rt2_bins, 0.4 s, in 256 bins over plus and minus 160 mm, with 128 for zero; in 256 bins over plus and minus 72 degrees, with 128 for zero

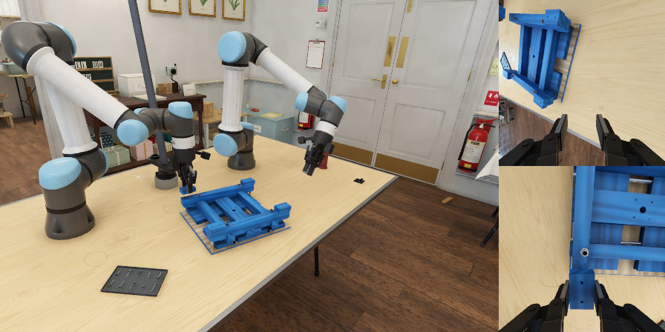R 268 -82 122, 4 2 -100, 98 -21 3, 32. L 531 310 159, -3 -51 -86, -5 86 -51, 42. Camera 1106 -685 624, -62 69 -38, 73 68 4

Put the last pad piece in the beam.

0 126 128 115 126 130 123 186 144 196 124 139 132 126 131
